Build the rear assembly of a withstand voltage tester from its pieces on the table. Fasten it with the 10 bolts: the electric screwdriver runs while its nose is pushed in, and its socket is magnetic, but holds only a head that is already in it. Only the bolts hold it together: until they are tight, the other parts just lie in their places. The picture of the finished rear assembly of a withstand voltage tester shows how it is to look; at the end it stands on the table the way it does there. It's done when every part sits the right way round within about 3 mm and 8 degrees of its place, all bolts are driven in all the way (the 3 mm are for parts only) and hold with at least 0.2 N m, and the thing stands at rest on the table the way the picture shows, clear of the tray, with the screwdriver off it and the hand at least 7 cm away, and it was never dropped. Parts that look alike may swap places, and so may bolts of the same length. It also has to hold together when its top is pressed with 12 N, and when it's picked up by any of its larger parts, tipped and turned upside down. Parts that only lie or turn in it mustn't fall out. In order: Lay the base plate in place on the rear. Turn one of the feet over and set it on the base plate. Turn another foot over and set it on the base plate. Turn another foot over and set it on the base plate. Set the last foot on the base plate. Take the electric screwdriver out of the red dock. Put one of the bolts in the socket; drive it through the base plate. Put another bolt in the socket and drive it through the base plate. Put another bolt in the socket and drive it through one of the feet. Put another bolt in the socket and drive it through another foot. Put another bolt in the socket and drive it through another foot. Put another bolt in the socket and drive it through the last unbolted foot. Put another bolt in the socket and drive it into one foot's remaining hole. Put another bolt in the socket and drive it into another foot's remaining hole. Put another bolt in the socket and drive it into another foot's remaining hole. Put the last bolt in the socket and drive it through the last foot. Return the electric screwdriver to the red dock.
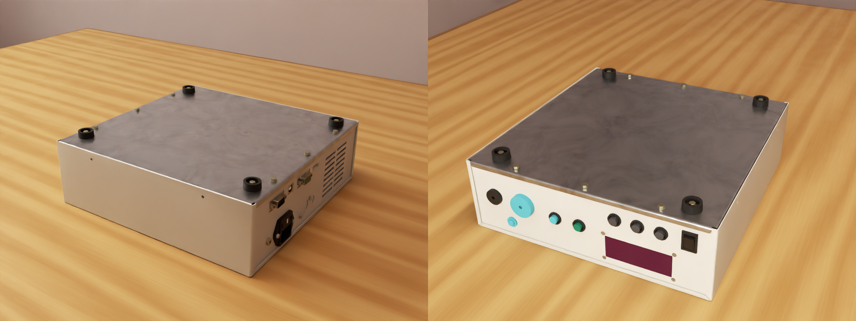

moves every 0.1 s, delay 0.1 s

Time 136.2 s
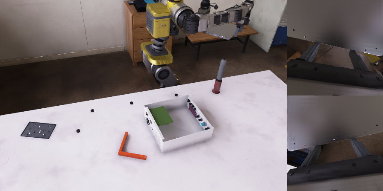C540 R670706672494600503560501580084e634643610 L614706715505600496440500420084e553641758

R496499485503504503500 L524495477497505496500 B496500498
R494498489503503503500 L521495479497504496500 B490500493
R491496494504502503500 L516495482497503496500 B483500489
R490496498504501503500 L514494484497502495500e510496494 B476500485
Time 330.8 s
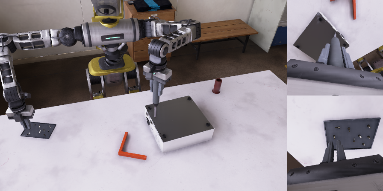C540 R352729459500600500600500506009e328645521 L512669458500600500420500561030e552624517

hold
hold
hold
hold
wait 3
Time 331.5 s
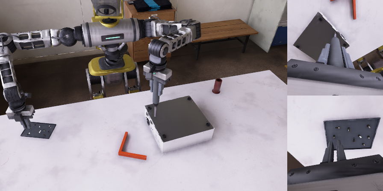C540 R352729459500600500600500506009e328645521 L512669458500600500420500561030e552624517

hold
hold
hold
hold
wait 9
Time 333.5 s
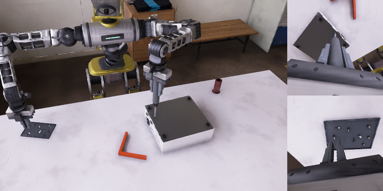C540 R352729459500600500600500506009e328645521 L512669458500600500420500561030e552624517

R500508501500503500500 L500509501
R500511501500504500500 L499514500
R499513501500505500500 L499516500
R499511501500504500500 L499513500
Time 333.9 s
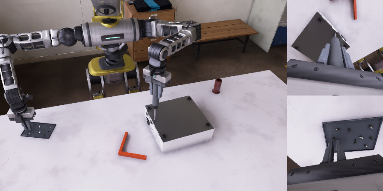C540 R352734460500600500600500500009e329646520 L511675458500600500420500561030e553627516

R500507501 L500507500
R500504501 L500503500
L500502500
hold
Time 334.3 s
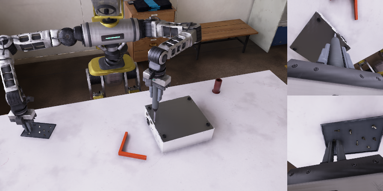C540 R352735460500600500600500499009e329647519 L511678458499600500420500561030e554628516

hold
R500502501500500500491
hold
hold
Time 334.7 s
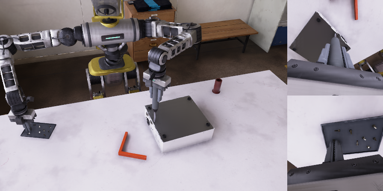C540 R352735460500600500600500499001e329647520 L511678458499600500420500561030e554628516

hold
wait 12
L500500500
L500503500
L500506500
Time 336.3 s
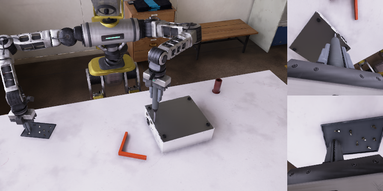C540 R352735460500600500600500499002e329647520 L512679458499600500420500561030e554628516

L500506500
L500507500
L500506500
L500506500
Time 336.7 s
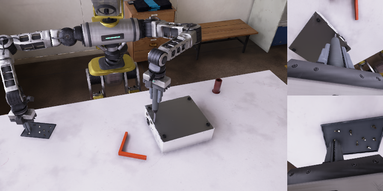C540 R352735460500600500600500499002e329647519 L511679458500600499420500561030e554629516

L500507500
L500507500
L500507500
L500508500
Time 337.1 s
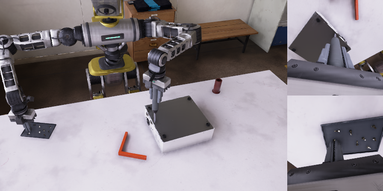C540 R352735460500600500600500499002e329647519 L511680458500600499420500561030e554629516

hold
hold
L500508500
hold
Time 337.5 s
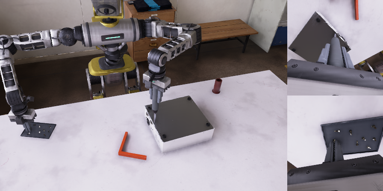C540 R352735460500600500600500499002e329647519 L511680458500600499420500561030e554629516

L500509500501500500500
hold
hold
hold
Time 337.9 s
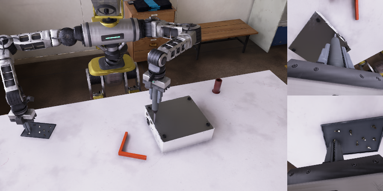C540 R352735460500600500600500499002e329647519 L511680458500600499420500561030e554629516

hold
hold
hold
hold
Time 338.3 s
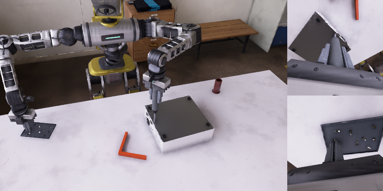C540 R352735460500600500600500499002e329647519 L511680458500600499420500561030e554629516

L501509500
hold
hold
hold
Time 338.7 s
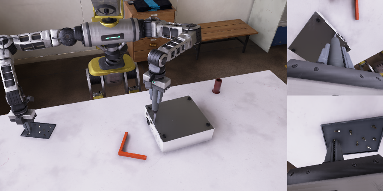C540 R352735460500600500600500499002e329647519 L511680458500600500420500561030e554629516

hold
hold
hold
hold
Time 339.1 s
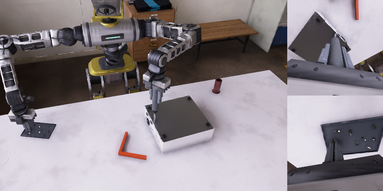C540 R352735460500600500600500499002e329647519 L511680458500600500420500561030e554629516

hold
L500509500
hold
hold
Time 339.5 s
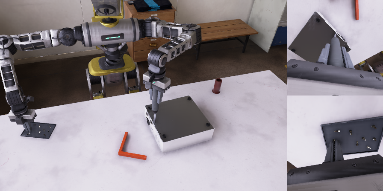C540 R352735460500600500600500499002e329647519 L511681458500600500420500561030e554629516

hold
hold
hold
hold
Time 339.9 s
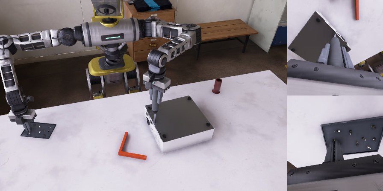C540 R352735460500600500600500499002e329647519 L511681458500600500420500560030e554629516

hold
hold
hold
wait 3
Le504541494
